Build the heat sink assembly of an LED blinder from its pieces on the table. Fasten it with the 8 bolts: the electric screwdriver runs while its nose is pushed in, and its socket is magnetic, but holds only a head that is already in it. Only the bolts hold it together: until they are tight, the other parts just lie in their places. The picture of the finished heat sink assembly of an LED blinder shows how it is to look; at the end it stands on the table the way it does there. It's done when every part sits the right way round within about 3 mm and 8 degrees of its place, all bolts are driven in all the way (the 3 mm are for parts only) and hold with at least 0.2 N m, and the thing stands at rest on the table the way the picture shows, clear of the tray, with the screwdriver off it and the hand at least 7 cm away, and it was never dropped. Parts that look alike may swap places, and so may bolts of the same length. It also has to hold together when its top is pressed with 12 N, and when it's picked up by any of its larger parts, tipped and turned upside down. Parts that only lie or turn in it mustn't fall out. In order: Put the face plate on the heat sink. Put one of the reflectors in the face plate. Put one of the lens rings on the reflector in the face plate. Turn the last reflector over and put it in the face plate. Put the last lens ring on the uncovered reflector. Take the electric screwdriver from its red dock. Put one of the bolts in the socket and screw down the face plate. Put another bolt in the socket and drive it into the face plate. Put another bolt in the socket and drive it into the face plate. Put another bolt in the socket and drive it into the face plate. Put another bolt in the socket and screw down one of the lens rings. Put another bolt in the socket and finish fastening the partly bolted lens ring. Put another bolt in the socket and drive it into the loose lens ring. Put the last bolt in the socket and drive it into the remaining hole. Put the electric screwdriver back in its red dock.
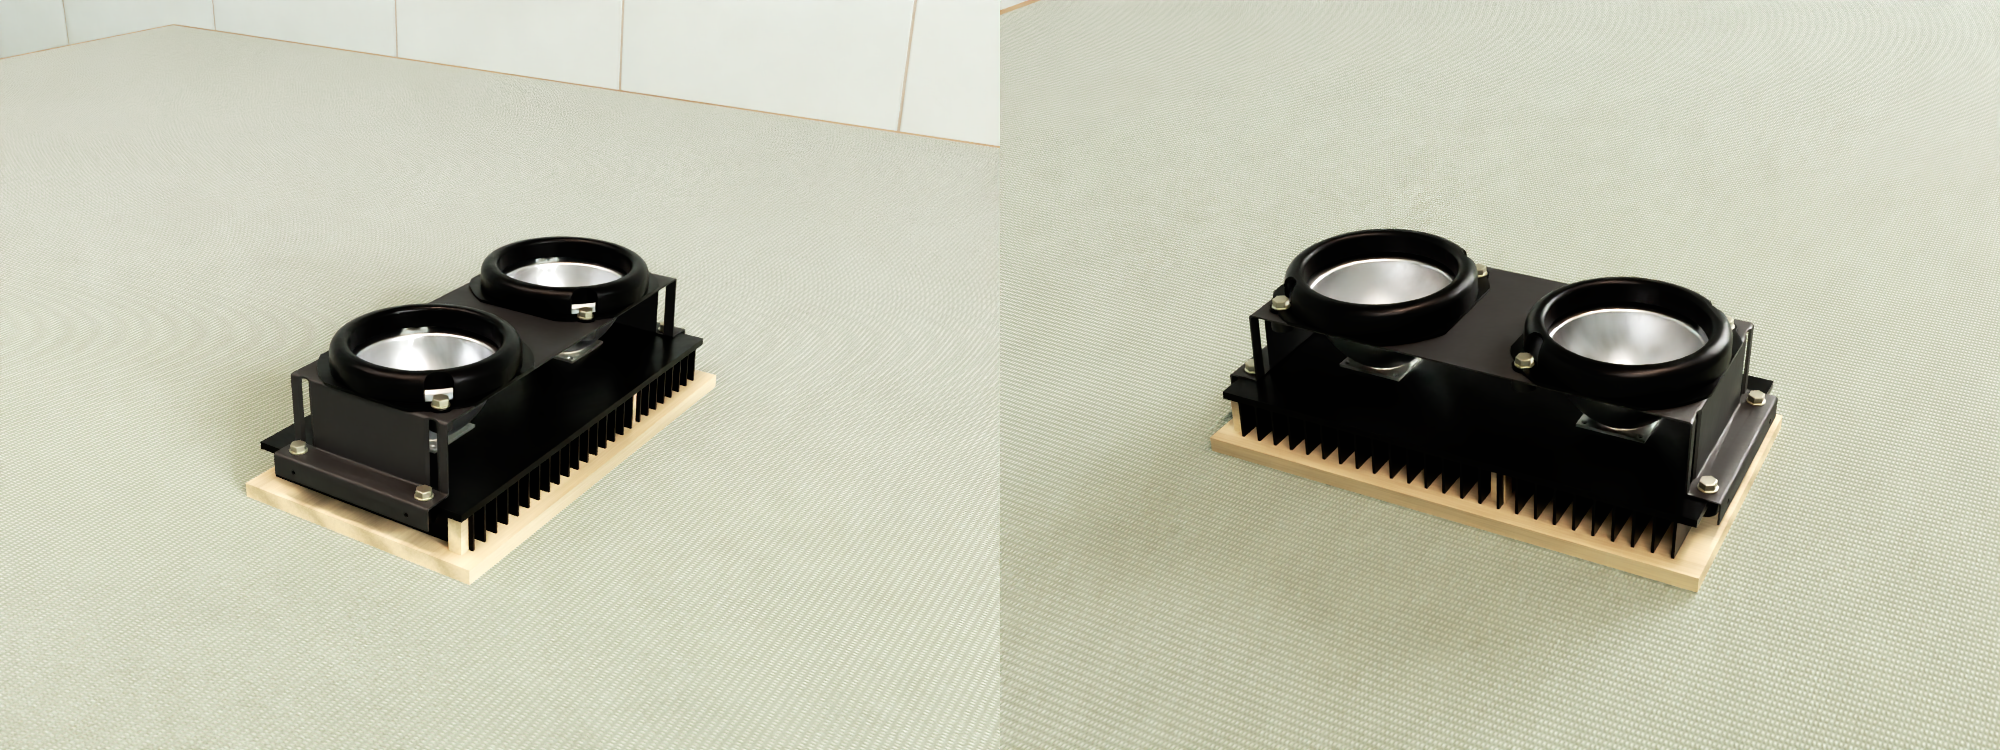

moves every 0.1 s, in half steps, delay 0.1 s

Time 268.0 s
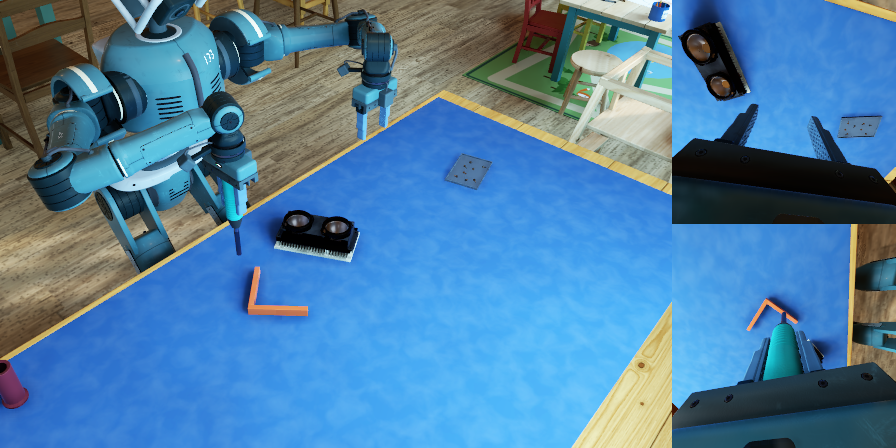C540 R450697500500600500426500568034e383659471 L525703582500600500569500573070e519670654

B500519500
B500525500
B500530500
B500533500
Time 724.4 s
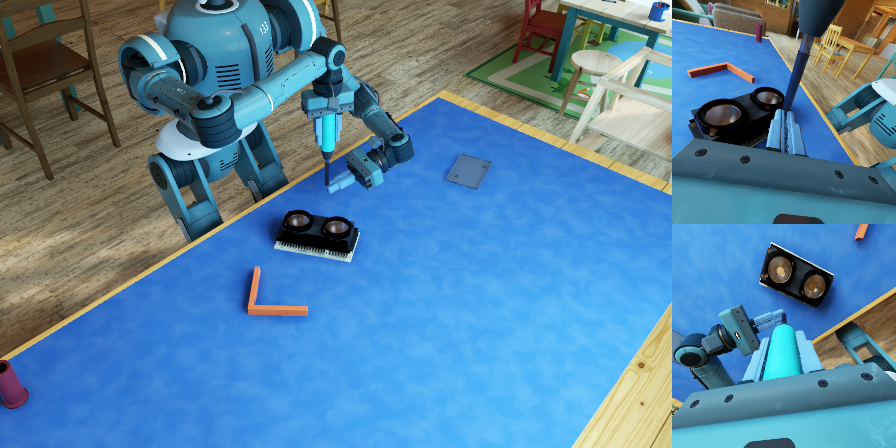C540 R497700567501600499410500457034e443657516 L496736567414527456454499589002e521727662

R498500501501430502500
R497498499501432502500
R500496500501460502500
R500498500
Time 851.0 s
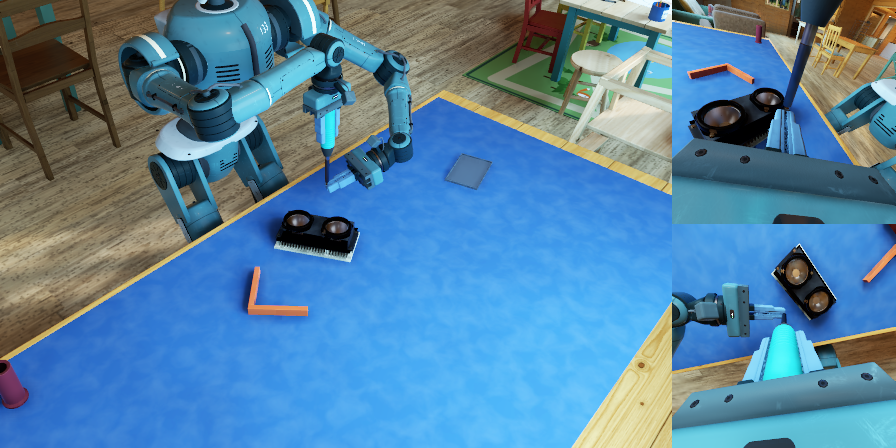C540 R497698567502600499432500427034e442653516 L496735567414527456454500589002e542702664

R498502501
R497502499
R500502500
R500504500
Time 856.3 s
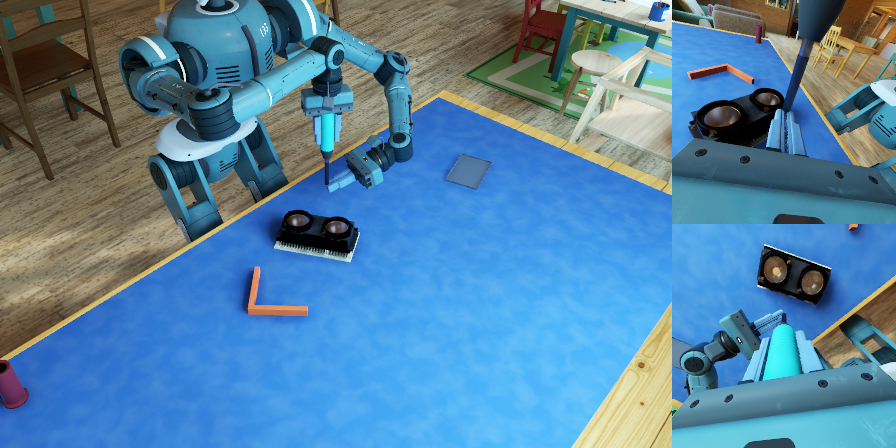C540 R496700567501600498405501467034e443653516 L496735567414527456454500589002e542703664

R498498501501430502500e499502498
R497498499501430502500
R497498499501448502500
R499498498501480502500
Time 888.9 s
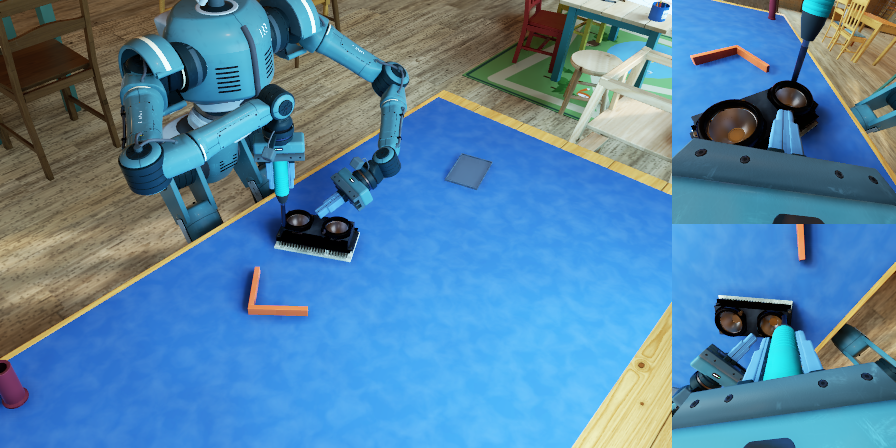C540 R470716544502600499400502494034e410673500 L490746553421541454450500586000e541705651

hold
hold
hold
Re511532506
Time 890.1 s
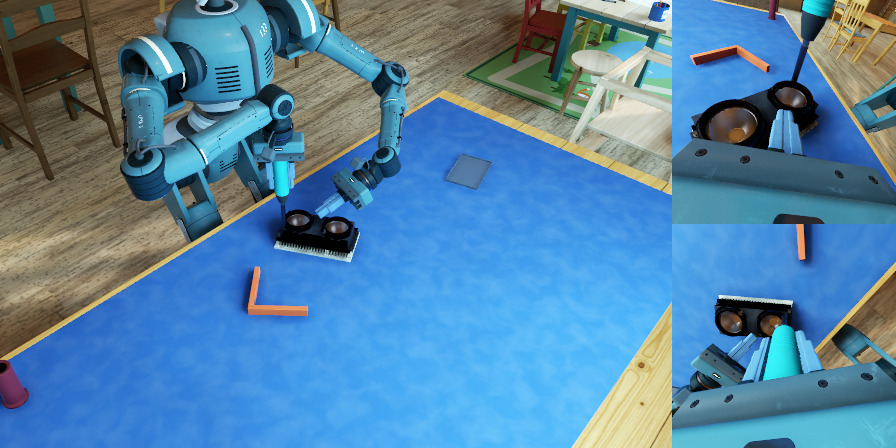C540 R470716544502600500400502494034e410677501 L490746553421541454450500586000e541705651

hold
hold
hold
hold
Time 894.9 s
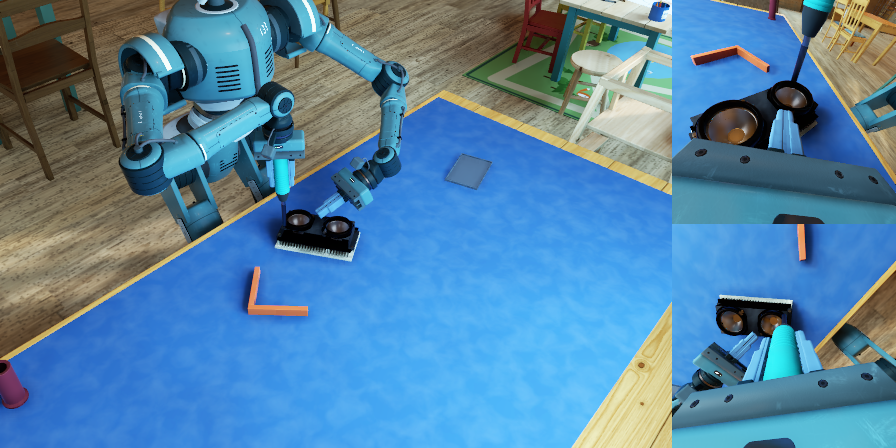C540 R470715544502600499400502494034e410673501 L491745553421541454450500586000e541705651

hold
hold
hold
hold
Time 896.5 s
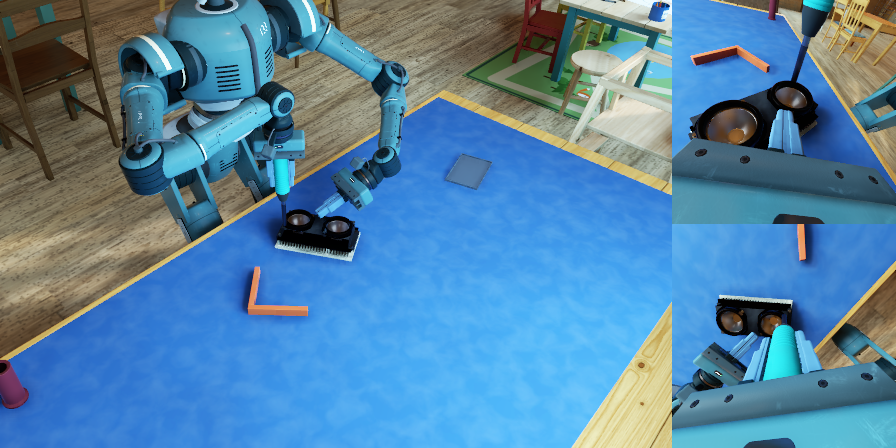C540 R471715544502600500400502494034e410673501 L490745553421540454450500586000e541705651

hold
hold
hold
hold
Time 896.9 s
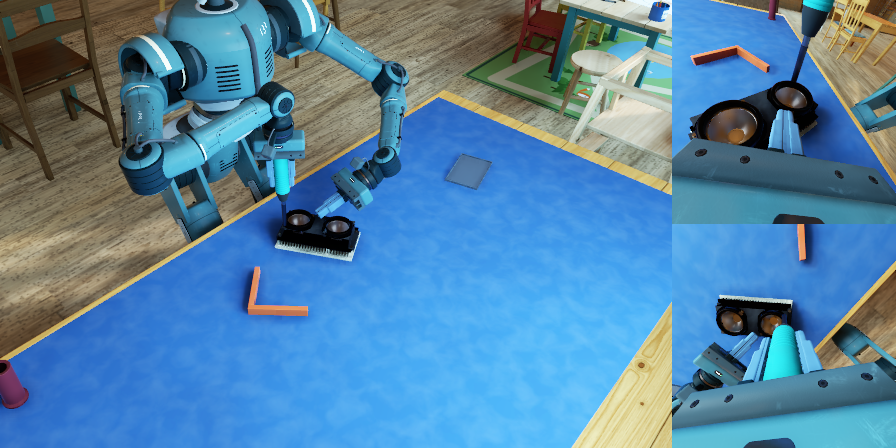C540 R471715544502600500400502494034e410673501 L490745553421540454450500586000e541705651

hold
hold
hold
hold
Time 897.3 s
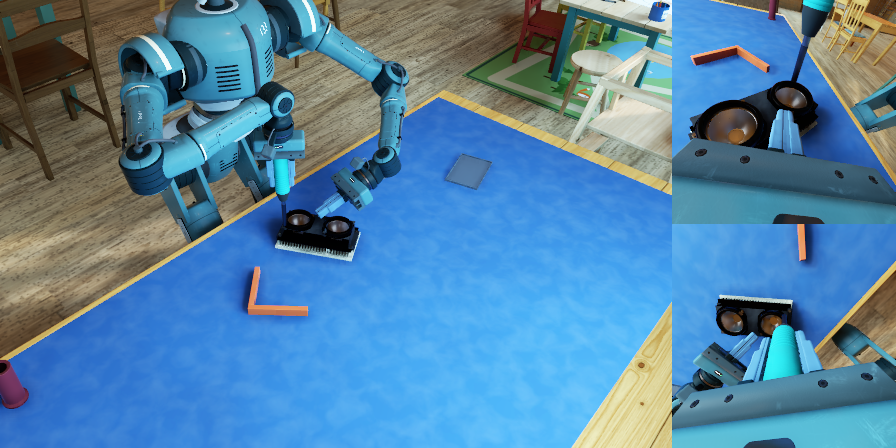C540 R471715544502600500400502494033e410673501 L490745553421540454450500586000e541705651

hold
hold
hold
hold
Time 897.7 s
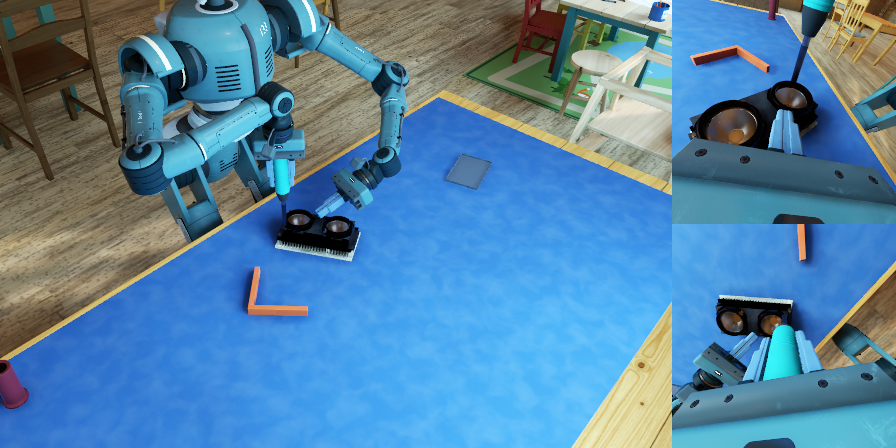C540 R471715544502600499400502494033e410673501 L490745553421540454450500586000e541705651

hold
hold
hold
hold
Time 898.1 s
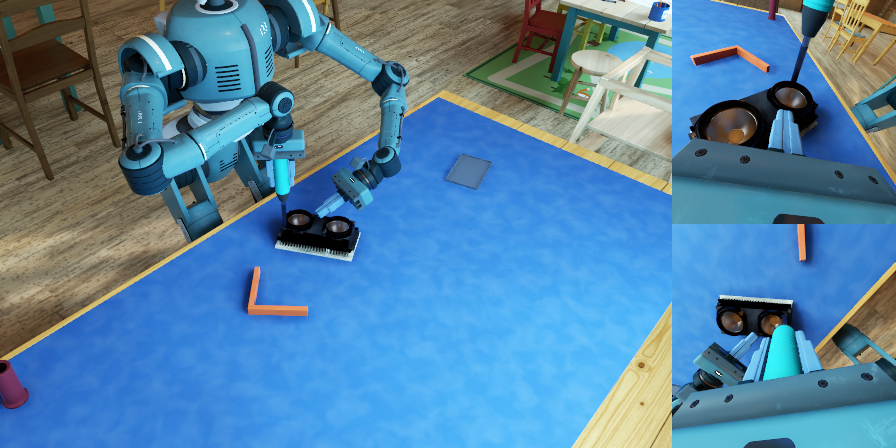C540 R471715544502600499400502494033e410673501 L490745553421540454450500586000e541705651

hold
hold
hold
hold
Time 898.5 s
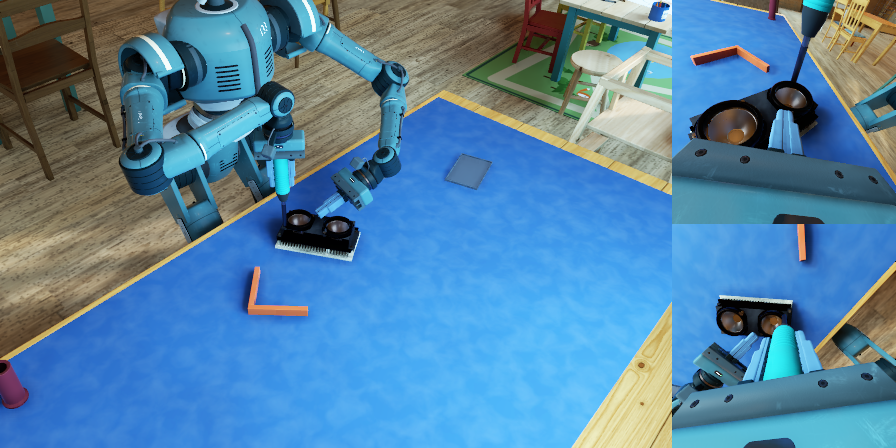C540 R471715544502600499400502494033e411673501 L490745553421540454450500586000e541705651

hold
hold
hold
hold
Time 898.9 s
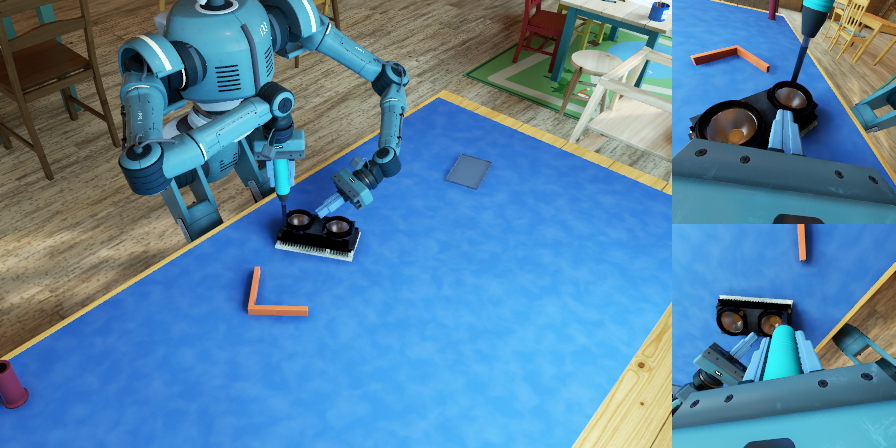C540 R471715544502600499400502494033e410673501 L490745553421541454450500586000e541705651

hold
hold
hold
hold
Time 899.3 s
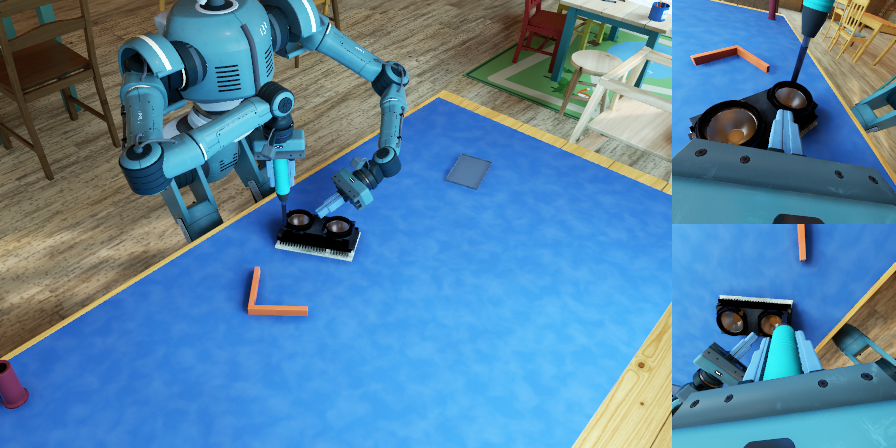C540 R471715544503600499400502494033e410673501 L490745553421540454450500586000e541705651

hold
hold
hold
hold
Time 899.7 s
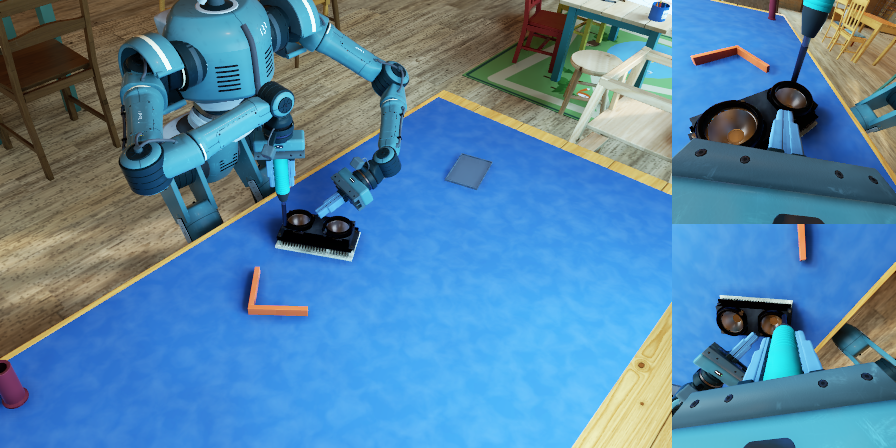C540 R471715544502600499400502494033e410673501 L490745553421541454450500586000e541705651

hold
hold
hold
hold
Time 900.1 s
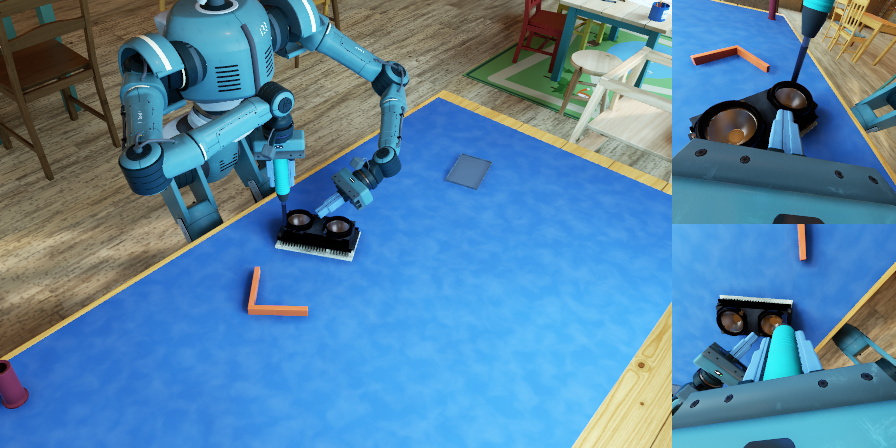C540 R471715544503600499400503494033e410673501 L490745553421541454450500586000e541705651

hold
hold
hold
hold
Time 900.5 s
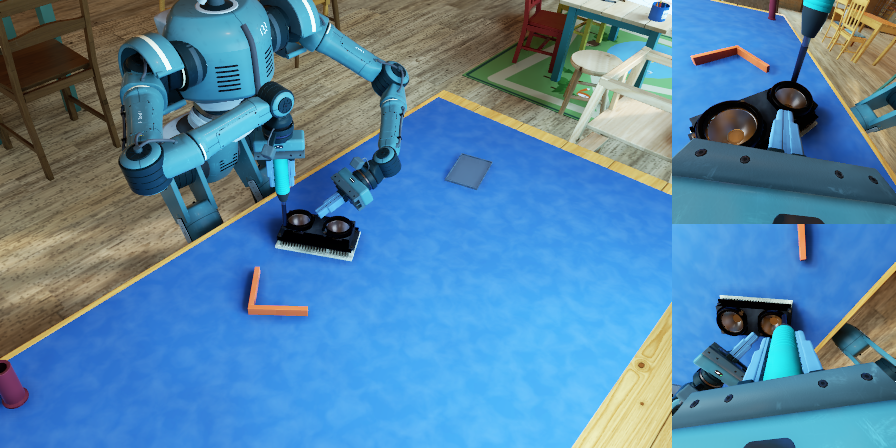C540 R471715544503600499400503494033e410673501 L490745553421541454450500586000e541705651

hold
hold
hold
hold
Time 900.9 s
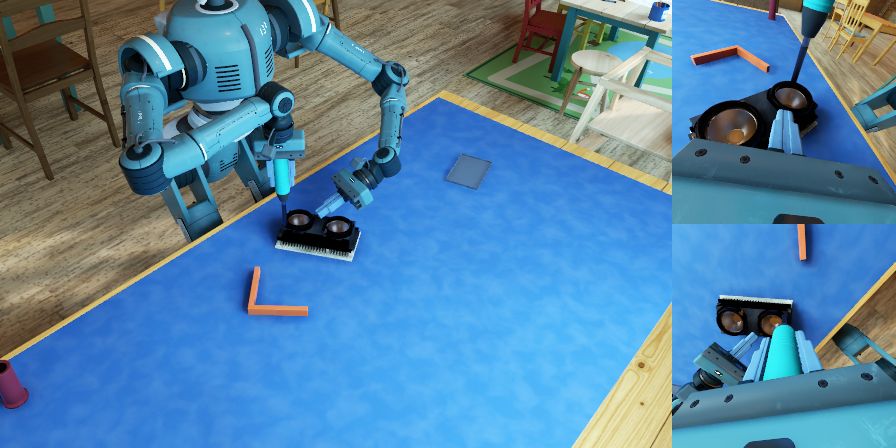C540 R471715544502600499400502494033e410673501 L491745553421540454450500586000e541705651

hold
hold
hold
hold
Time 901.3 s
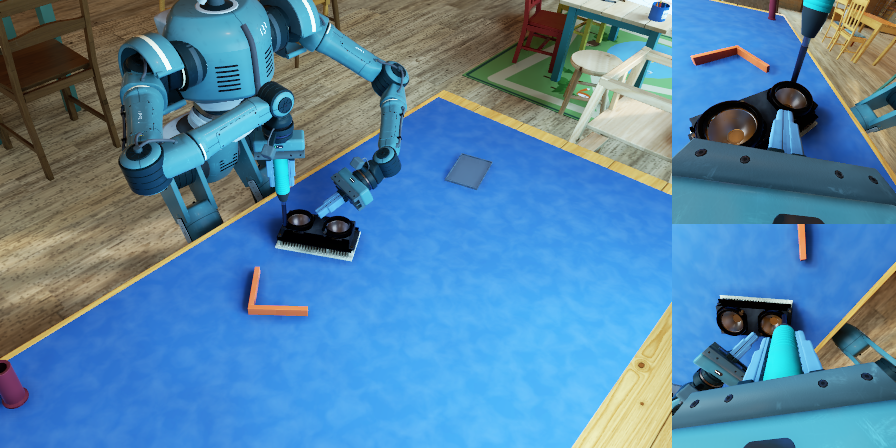C540 R471715544503600499400503494033e410673501 L490745553421540454450500586000e541705651

hold
hold
hold
hold
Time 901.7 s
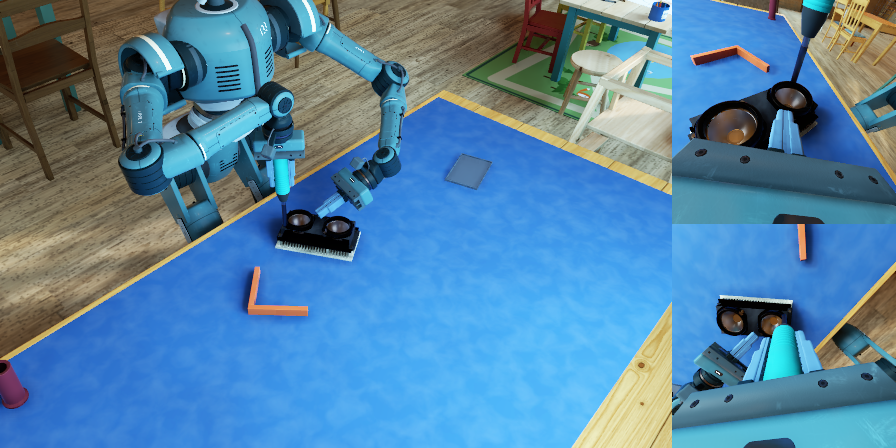C540 R471715544503600500400503494033e410673501 L490745553421541454450500586000e541705651

hold
hold
hold
hold
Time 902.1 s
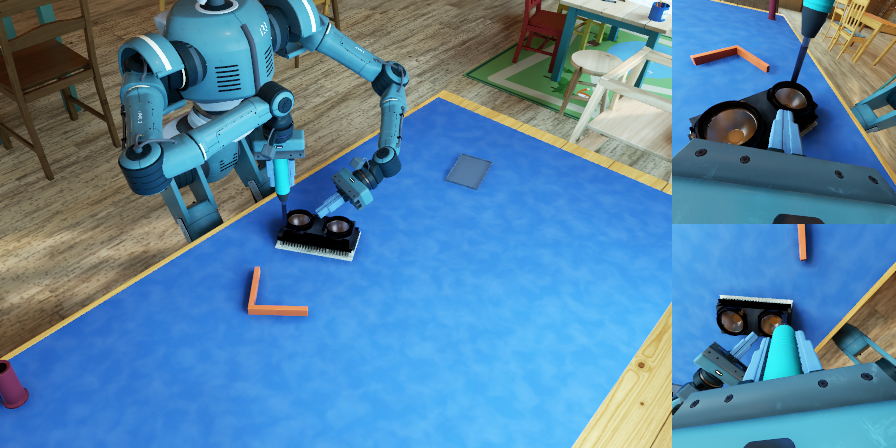C540 R471715544503600499400503494033e410673501 L490745553421541454450500586000e541705651

hold
hold
hold
hold
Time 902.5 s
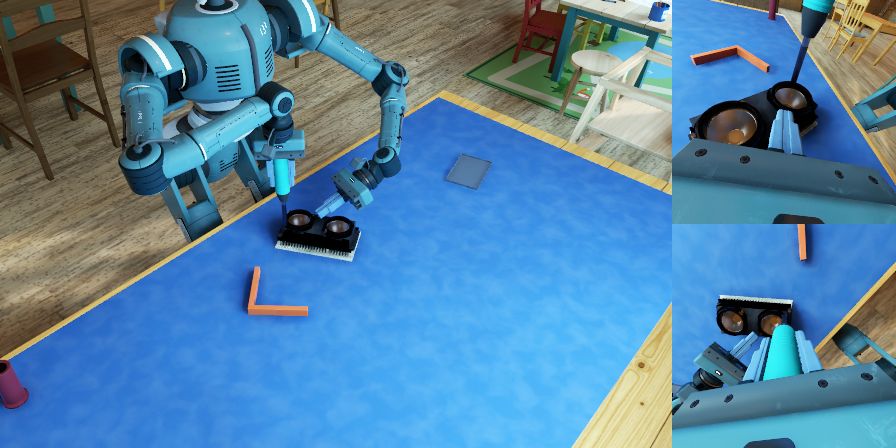C540 R471715544503600500400503494033e410673501 L490745553421540454450500586000e541705651

hold
hold
hold
hold
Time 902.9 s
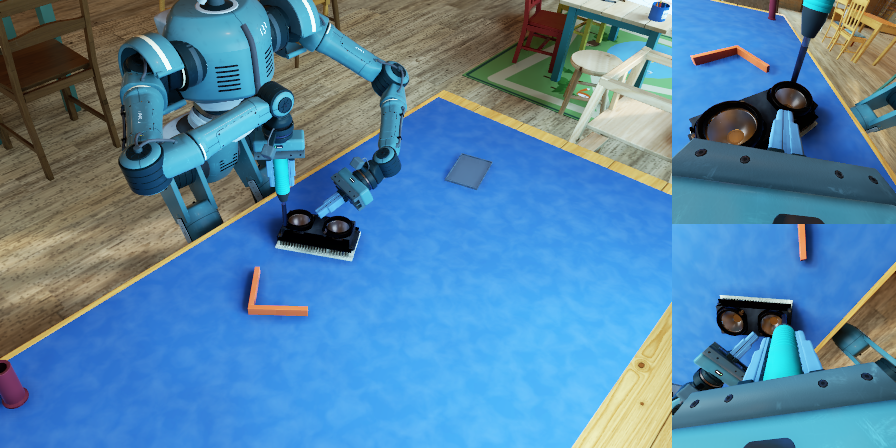C540 R471715544503600499400503494033e410673501 L490745553421540454450500586000e541705651

hold
hold
hold
hold
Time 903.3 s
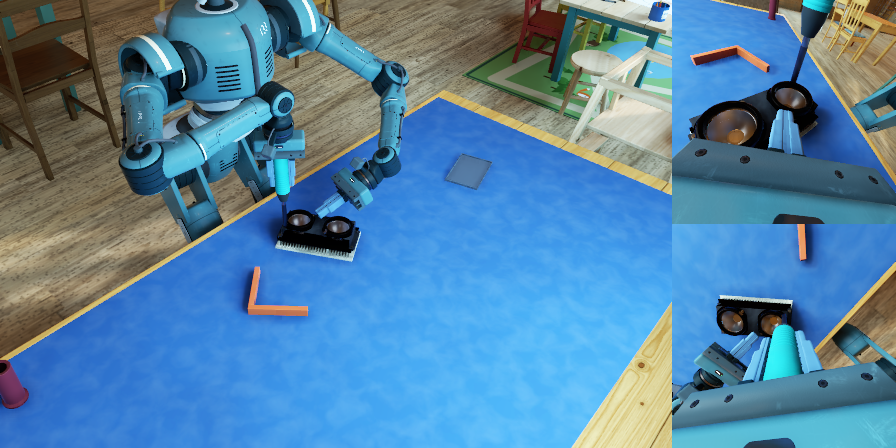C540 R471715544503600499400503494033e410673501 L491745553421540454450500586000e541705651

hold
hold
hold
hold
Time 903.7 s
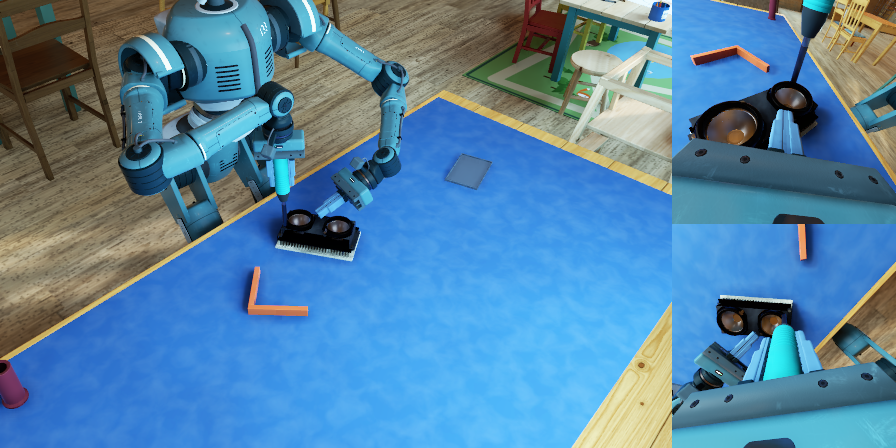C540 R471715544503600500400503494033e410673501 L490745553421541454450500586000e541705651

hold
hold
hold
hold
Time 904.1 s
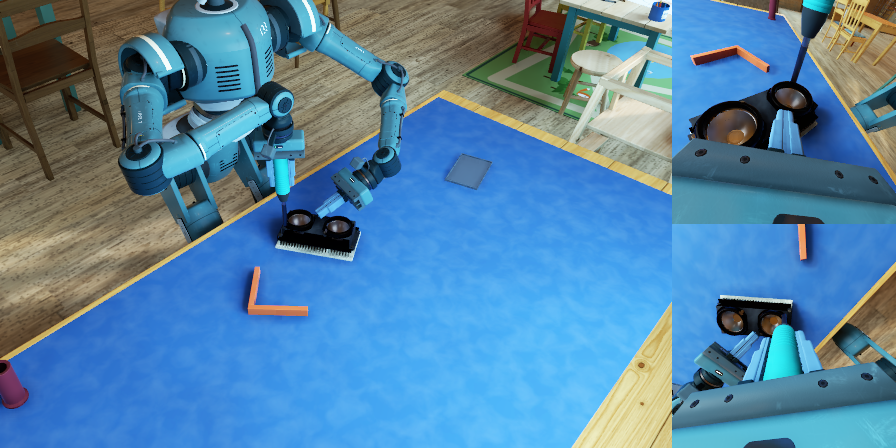C540 R471715544503600500400503494033e410673501 L490745553421541454450500586000e541705651

hold
hold
hold
hold
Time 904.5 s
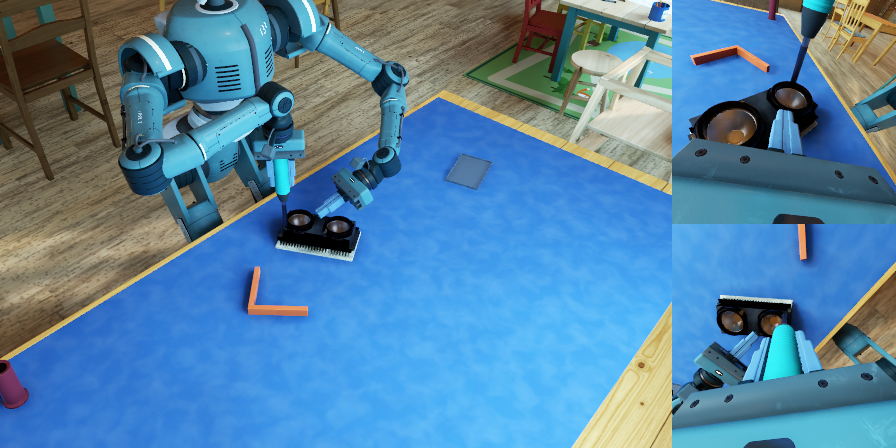C540 R471715544503600500400503494033e410673501 L490745553421541454450500586000e541705651

hold
hold
hold
hold
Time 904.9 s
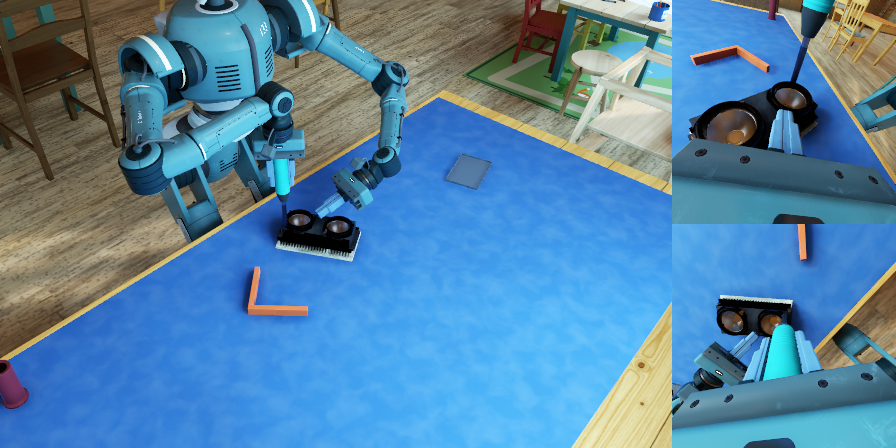C540 R471715544503600500400503494033e410673501 L490745553421541454450500586000e541705651

hold
hold
hold
hold
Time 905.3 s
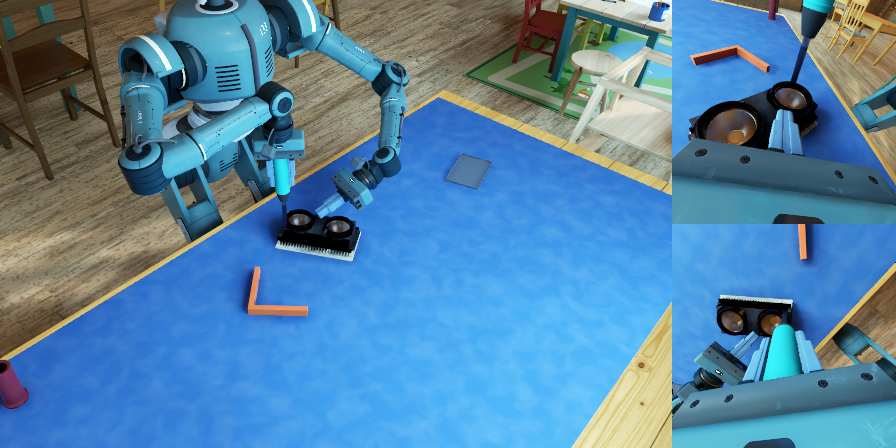C540 R471715544503600500400503494033e410673501 L490745553421541454450500586000e541705651

L501510502
L501512502
L501514502
L501516502
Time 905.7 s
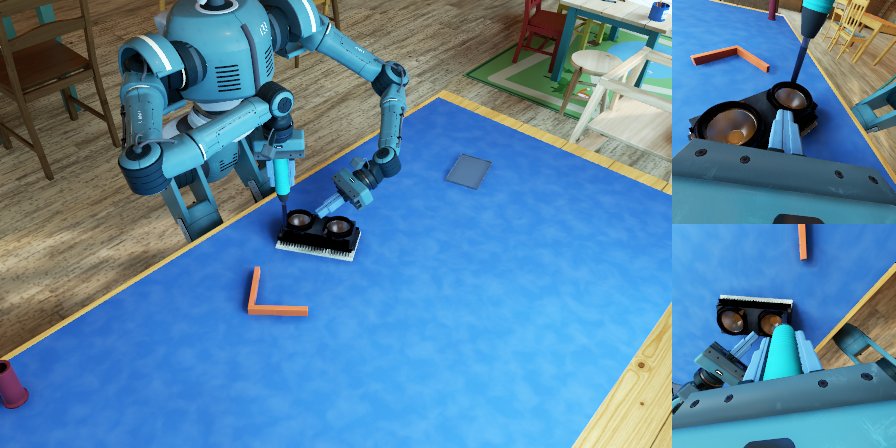C540 R471715544503600500400503494033e410673501 L490745553421540454450500586000e541705651

R500500500
hold
R500500500
R499498498
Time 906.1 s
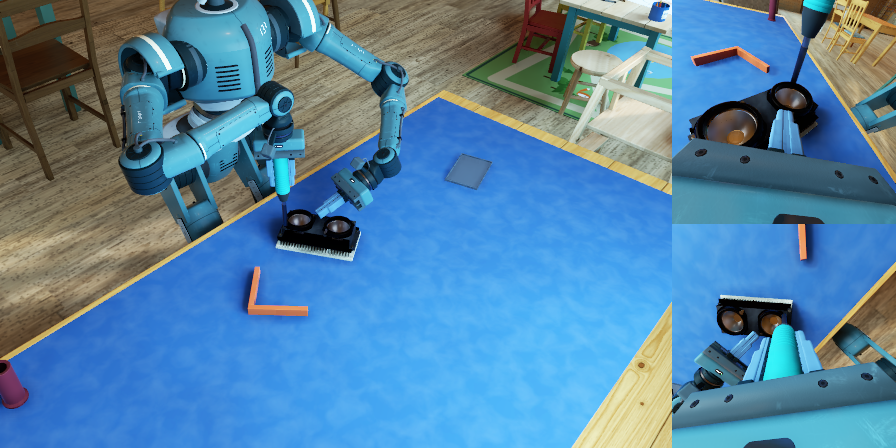C540 R471715544503600499400503494033e410673501 L491745553421540454450501586000e540705651

hold
R499496498
R501494497
hold
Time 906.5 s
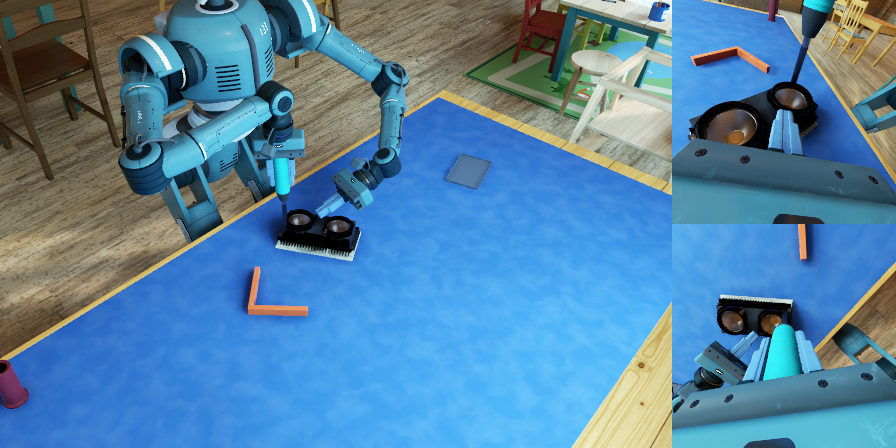C540 R471714544503600500400503494033e410673501 L491745553421540454450501586000e540705651

R501492497
R499492498
R499492498
L499518503
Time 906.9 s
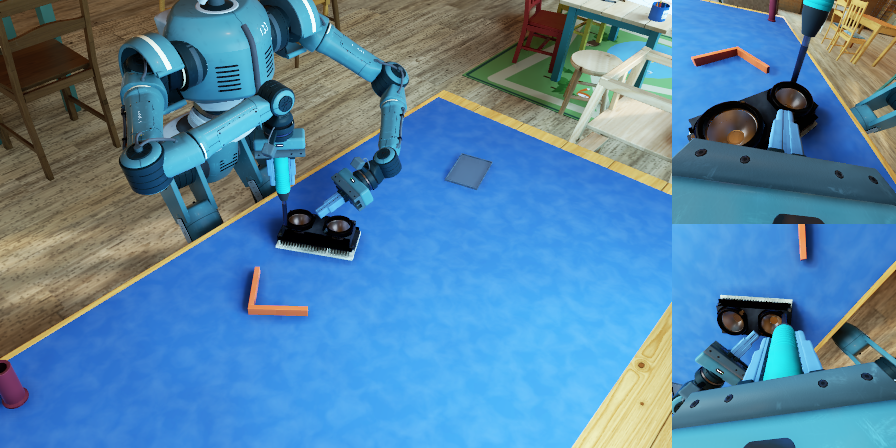C540 R471714544503600500400503494033e411673501 L491745553421540454450501586000e540705651

hold
R497494499
hold
hold
